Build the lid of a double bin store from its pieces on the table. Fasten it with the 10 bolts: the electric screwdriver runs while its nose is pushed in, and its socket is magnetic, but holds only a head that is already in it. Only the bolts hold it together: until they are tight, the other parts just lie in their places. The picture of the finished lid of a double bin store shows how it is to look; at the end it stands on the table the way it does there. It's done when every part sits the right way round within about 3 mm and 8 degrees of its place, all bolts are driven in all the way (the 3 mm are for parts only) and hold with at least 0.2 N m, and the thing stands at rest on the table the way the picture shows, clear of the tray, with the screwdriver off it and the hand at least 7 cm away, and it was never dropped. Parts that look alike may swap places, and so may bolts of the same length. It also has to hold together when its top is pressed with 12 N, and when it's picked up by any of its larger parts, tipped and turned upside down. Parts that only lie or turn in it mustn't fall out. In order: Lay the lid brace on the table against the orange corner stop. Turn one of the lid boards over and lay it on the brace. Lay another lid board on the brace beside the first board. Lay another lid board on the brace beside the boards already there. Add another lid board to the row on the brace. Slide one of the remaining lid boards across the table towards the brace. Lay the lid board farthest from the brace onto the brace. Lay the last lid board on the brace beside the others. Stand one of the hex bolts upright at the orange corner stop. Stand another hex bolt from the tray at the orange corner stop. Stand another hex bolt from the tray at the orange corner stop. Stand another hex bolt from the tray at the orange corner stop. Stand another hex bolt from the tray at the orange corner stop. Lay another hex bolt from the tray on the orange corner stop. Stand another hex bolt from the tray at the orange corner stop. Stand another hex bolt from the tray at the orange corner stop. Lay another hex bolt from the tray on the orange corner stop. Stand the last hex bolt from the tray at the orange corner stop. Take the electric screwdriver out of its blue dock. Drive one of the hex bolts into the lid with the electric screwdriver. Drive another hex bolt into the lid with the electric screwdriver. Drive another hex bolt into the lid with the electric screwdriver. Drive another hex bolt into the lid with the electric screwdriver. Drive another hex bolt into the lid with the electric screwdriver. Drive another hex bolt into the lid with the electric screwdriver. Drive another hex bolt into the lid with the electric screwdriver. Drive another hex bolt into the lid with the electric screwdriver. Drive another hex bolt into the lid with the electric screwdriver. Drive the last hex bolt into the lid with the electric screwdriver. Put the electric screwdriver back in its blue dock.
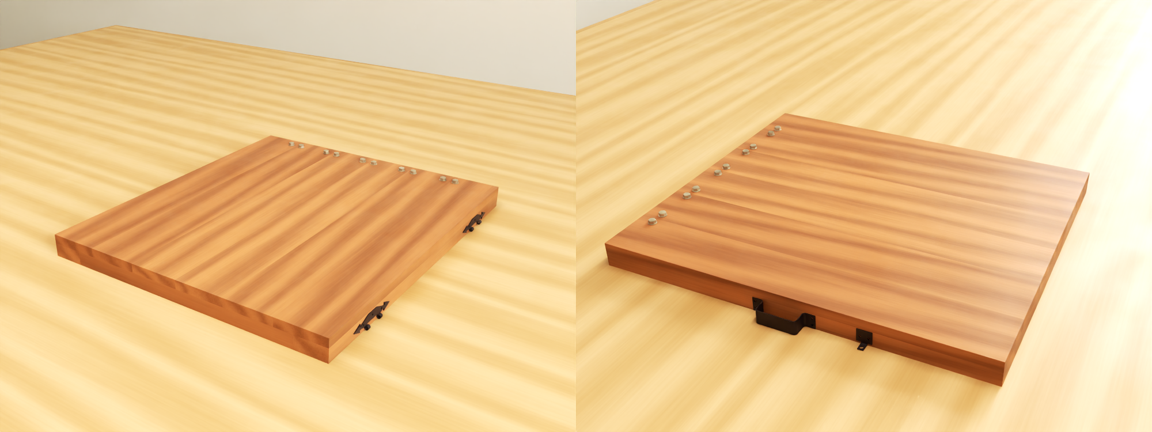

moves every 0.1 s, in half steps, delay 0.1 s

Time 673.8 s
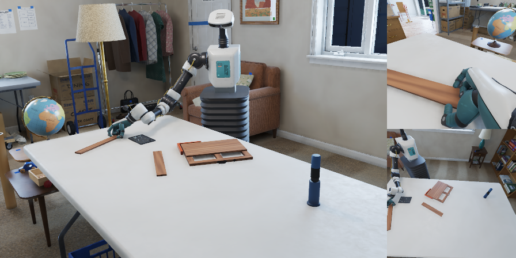C517 R377670785471581449413499549025t517519607i516574608m506545562r490543556l478542551e450640869

R540496561500482500500
R536496558500484500500t500511497
R532496552500486500500
R527496544500486500500
R524496534500488498500
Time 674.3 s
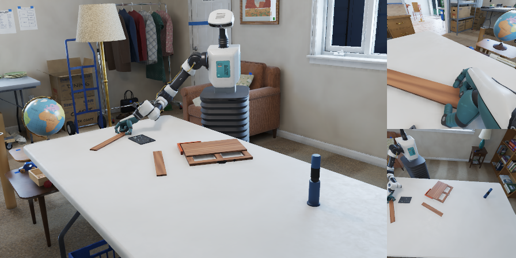C517 R385670799477581445407499537025t517519607i516573608m506545562r490543556l478542551e442633893

R520498527500492498500
R515498519500494500500
R509500511t499511497
hold
hold
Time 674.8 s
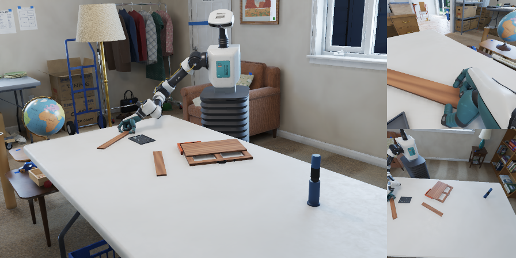C517 R388671803480581444405499532025t516519607i516573607m506545562r490543556l478542551e439628900

hold
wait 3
Rt500510497i502491496
Rt500504499i501496499
Rt500499500i500501500
Rt499497500i499503500
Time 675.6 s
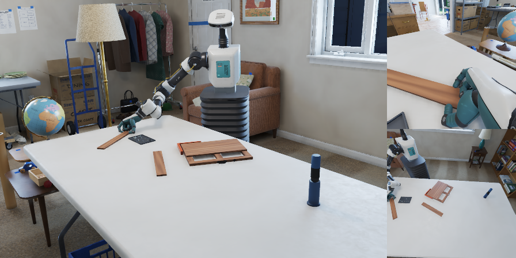C517 R388671803480581444405499533025t516519607i517573607m506545562r490543556l478542551e439628900

Rt499496502i499504500
R502496500
Rt500499500
Rt499500499
hold
Rt500500499i500501500m500499505r500498503l500499501
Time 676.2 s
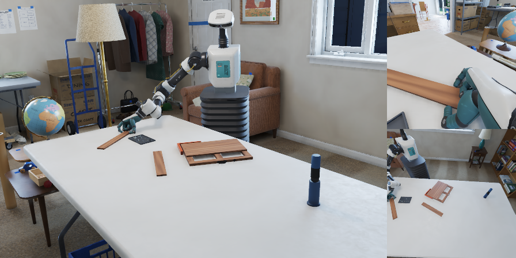C517 R388671803480581444405500532030t515516608i516577607m506545562r490543556l478542551e439628900

Rm500498507r500498506l501498505
Rm500499508r500499505l500498504
Rm500500506r500499503l501498504
Rm500500505r500500502l500499504
Rm500500503r500500502
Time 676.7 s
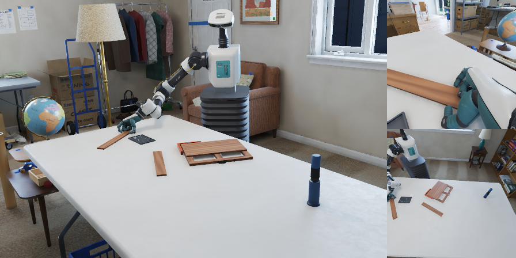C517 R388671803480581444405499532030t516516607i516578607m506543572r490540562l479539556e439628900

Rm500500502r500500502l500500503
Rr500500502
Rr500500502
Rr500500502
hold
hold
Rr500500501
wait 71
R502496502
R502492502
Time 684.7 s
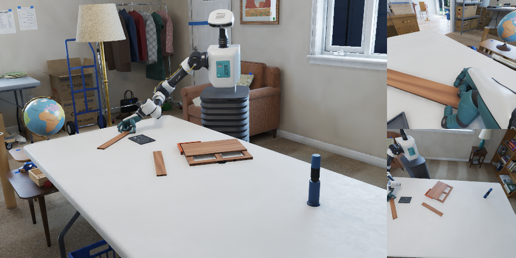C517 R388671803480581444405499532030t516516607i516578607m506543574r490540566l479539559e439627901

R502488500
R502484500
R502480500
R502476500
R500472500
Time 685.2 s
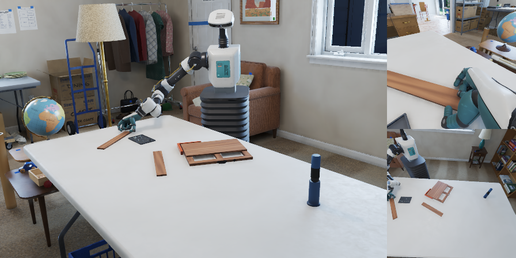C517 R388667803480581444405500532030t516516607i516578607m506543574r490540566l479539559e436624901

R500466496
R497458484504500498500
R488452467510500497500
R481452453516500495500
R478466445522502493500
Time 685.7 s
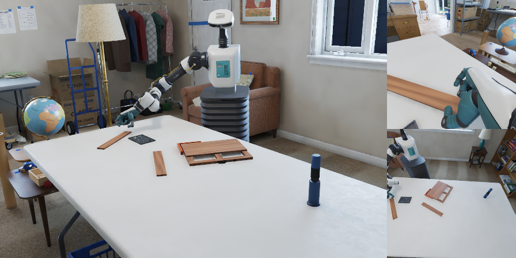C517 R385658798482584449405499533030t516516607i516578607m506543574r490540566l479539559e434623893

R478476439527502490500
R480484437529502490500
R482488437529500490500
R482492443528500492500
R482496447526500492500
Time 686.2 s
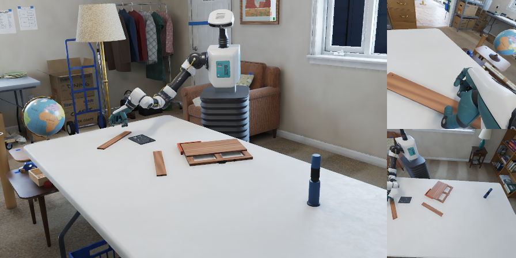C517 R380655783490595471406500533030t516516607i516578607m506543574r490540566l479539559e445632858

R485498457522502495500
R488500465518502495500
R488502471516502497500
R490502475512500497500
R495502480508500499500
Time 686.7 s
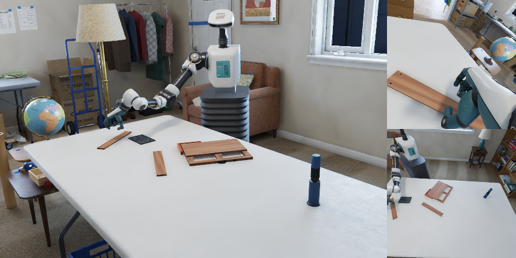C517 R377656774495599487406500534030t516516607i516578607m506543574r490540566l479539559e451624836

R497502488504500500500
R500500496
hold
hold
hold
R502496502
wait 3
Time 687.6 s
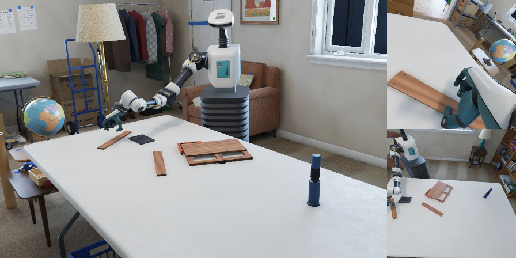C517 R376657772496599488406500534030t516516607i516578607m506543574r490540566l479539559e452621833

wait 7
R502500504
R504516506
R507534508
R508546505
R506548504
R506542504
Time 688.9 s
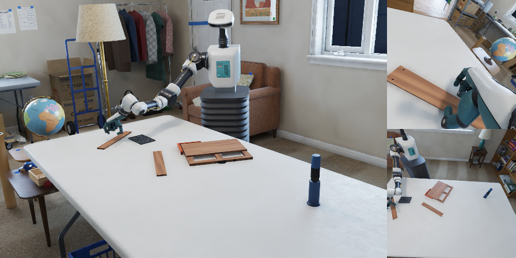C517 R377665773496599488406500533030t516516607i516578607m506543574r490540566l479539559e453624834

R506532504
R504522506
R502516506
hold
R502504504502500500500
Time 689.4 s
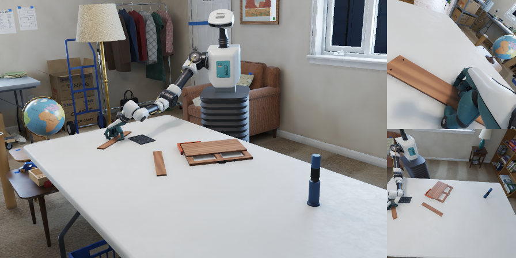C517 R377672773495599488406500533030t516516607i516578607m506543574r490540566l479539559e454625834

hold
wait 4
Rt501502500
R502502504t500503500i500497500m500500499r500500499
R502500504t501507499i501493499m500500497r500500497l500501498
R502498504t501511498i502489497l501500497
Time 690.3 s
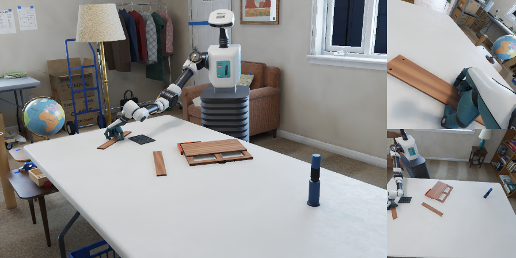C517 R377672773496599489406500533027t516517607i516575607m506543573r490541565l479539559e454625834

Rt500509498i501493498m500500497r500500497l501501497
Rt500510499i501492498m500500497r500500497l501501498
R502494502m500500497l500500498
Rt501511497i502490497m500500497r500500497l500500498
R502496502t501512497m500500497l500500498
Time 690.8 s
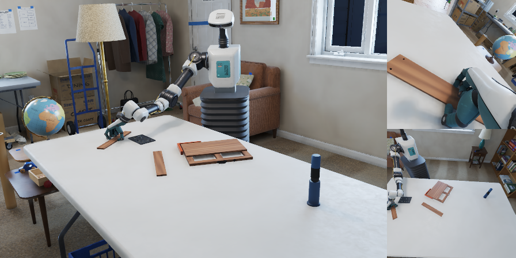C517 R377672773496599489406500534024t516520607i517574607m506544568r491540560l479540554e454625834

Ri501489497m500500497r500500497l500501498
Rt501511497i501489497m500500497l500501498
Rm500500497r499501498l500501498
Rm500501498r499501498
Rm500501498l500501499
Rm500501499r500501499
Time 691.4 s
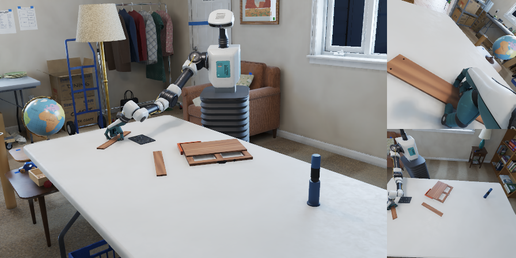C517 R377672773496599489406499533025t516520607i517575607m506545563r490543556l478542551e454625834

hold
Rr500502499
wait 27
R502494502
R502490502
R502486502
R502482504
R502478504
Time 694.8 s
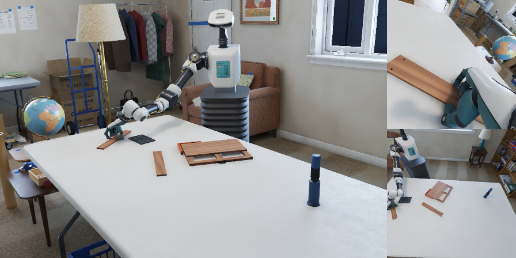C517 R377670773496599489406500533025t517520607i516574607m506545563r490543556l478542551e454625834

R502474504
R502466504
R500460506
R499448518500504500500
R498440534500508500500
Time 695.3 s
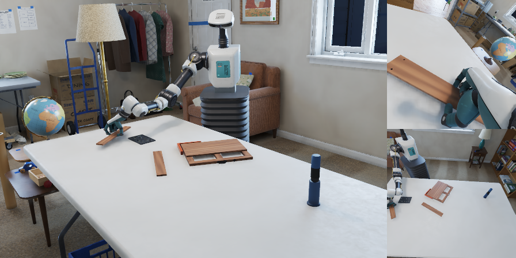C517 R377662775495599489406500534025t517520607i516574607m506545563r490543556l478542551e452625836

R498446556500518500500
R495460573500528500500
R493476581500532500500
R495488576500530500500
R497496568500528500500
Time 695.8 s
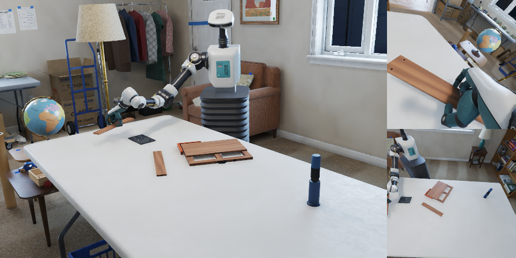C517 R375654791493599490415499553025t517520607i516574607m506545563r490543556l478542551e446627847

R498500556500524500500
R497502546500520500500
R497504540500516500500
R498504532500512500500
R500502526
